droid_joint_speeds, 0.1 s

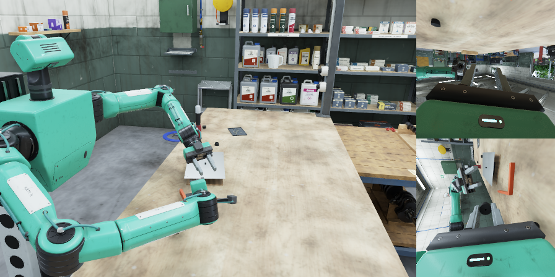R joints 69 32 -77 79 -32 65 -5, 608 -7 166, -33 91 -24, 24 -16 -96, 27. L joints 88 62 -104 118 54 -11 19, 608 154 164, 56 -72 -39, 82 56 14, 45. Torso joints 553. Base. Camera 850 -977 720, -19 92 -35, 98 21 0

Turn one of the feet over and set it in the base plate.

[-0.16, -0.25, 0.29, -0.53, 0.39, 0.36, -0.28, 1.00, -0.04, -0.32, -0.11, -0.30, -0.03, 0.76, -0.16, 0.59, 0.000, 0.000, 0.000, 0.00]
